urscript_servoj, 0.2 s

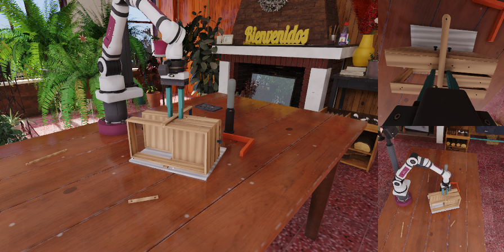R joints -2 28 97 -18 65 -127, 413 12 164, 0 -1 -100, 93 37 0, 28. Camera 954 -446 395, -67 65 -36, 69 72 -1
servoj([-0.0341, 0.4805, 1.6973, -0.3189, 1.1271, -2.2163])
rq_move(166)

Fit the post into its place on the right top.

servoj([-0.0336, 0.4825, 1.6985, -0.3164, 1.1239, -2.2151])
rq_move(162)
